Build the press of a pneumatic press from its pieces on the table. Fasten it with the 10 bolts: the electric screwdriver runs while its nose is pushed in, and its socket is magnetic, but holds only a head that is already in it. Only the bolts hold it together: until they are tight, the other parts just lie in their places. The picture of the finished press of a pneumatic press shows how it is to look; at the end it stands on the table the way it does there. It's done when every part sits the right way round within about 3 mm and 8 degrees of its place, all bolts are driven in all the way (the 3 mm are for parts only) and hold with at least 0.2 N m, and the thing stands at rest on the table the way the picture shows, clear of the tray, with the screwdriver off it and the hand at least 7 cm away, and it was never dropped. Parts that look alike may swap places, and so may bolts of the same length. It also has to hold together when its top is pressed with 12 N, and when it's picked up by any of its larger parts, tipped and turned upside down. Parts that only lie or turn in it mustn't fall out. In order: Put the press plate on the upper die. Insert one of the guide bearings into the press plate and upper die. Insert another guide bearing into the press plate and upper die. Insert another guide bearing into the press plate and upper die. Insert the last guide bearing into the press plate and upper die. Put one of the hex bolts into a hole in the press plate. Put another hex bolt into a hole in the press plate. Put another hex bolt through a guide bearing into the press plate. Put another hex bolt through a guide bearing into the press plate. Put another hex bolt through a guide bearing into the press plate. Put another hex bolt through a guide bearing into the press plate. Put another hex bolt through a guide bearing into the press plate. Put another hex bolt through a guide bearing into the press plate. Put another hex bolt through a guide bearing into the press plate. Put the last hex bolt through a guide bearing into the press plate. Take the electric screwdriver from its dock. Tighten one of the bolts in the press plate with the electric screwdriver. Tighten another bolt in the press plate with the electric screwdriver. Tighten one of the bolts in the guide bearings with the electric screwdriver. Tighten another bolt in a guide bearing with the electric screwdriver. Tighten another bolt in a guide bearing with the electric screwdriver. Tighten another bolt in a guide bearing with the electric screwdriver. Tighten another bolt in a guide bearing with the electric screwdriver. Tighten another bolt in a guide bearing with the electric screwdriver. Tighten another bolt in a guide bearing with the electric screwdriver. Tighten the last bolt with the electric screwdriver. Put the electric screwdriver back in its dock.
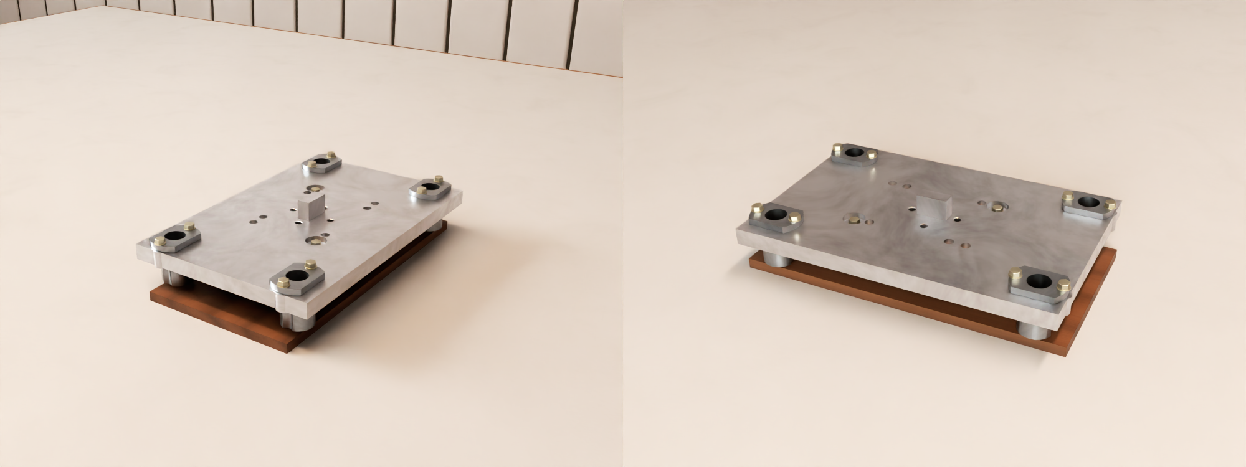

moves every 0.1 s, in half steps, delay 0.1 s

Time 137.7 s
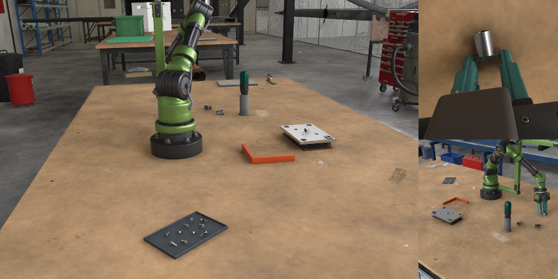C518 R456608664505598520597500476029e492504606

R510470492497498497500
R524472480491494493500
R539478468483490490500
R551482454477488485500
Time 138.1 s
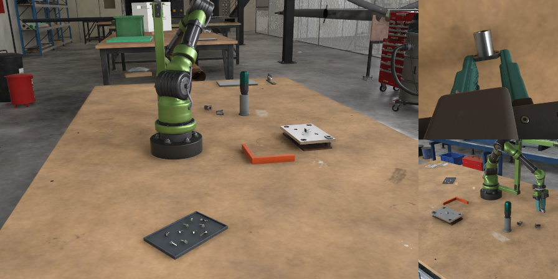C518 R460603661508598516598496479029e493500602

R558484445472486483500
R565486442470484484500
R570486442468482485500
R570488442467482483500
